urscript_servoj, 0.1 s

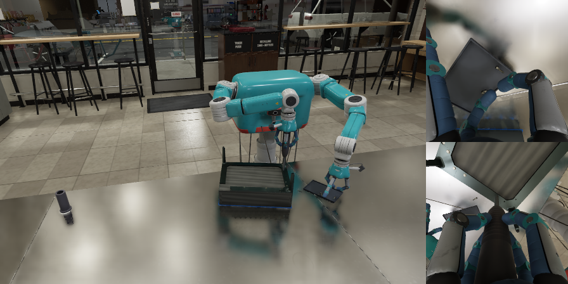R joints 88 35 -61 94 93 -101 -79, 449 -76 225, -2 2 -100, -91 41 2, 25, tips 0 -19 122, 18 0 122, 0 19 122, -19 0 122. L joints 87 24 -88 52 -83 75 76, 583 116 53, 0 -1 -100, 85 53 -1, 8, tips 0 10 111, 95 0 110, 0 -10 111, -95 0 110. Torso joints 392. Base. Camera 1484 -544 793, -89 12 -45, 15 99 -3
servoj([1.5365, 0.6185, -1.0563, 1.6338, 1.6274, -1.7623, -1.3865]) # right
rq_move(204) # right
set_thumb([0.000, -0.019, 0.122]) # right
set_index([0.018, 0.000, 0.122]) # right
set_middle([0.000, 0.019, 0.122]) # right
set_ring([-0.019, 0.000, 0.122]) # right
servoj([1.5101, 0.4214, -1.5414, 0.9106, -1.4404, 1.3050, 1.3271]) # left
rq_move(240) # left
set_thumb([0.000, 0.010, 0.111]) # left
set_index([0.095, 0.000, 0.110]) # left
set_middle([0.000, -0.010, 0.111]) # left
set_ring([-0.095, 0.000, 0.110]) # left
set_torso([0.392])
set_base([0.000, 0.000, 0.0000])

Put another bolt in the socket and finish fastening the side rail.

servoj([1.5276, 0.6165, -1.0628, 1.6342, 1.6203, -1.7568, -1.3889]) # right
rq_move(234) # right
set_thumb([-0.001, 0.007, 0.105]) # right
set_index([-0.016, 0.001, 0.097]) # right
set_middle([-0.003, -0.016, 0.097]) # right
set_ring([0.015, 0.001, 0.098]) # right
servoj([1.5099, 0.4189, -1.5416, 0.9057, -1.4399, 1.3058, 1.3247]) # left
rq_move(239) # left
set_thumb([0.000, 0.011, 0.111]) # left
set_index([0.097, 0.000, 0.109]) # left
set_middle([0.000, -0.011, 0.111]) # left
set_ring([-0.097, 0.000, 0.108]) # left
set_base([0.000, 0.000, 0.0001])
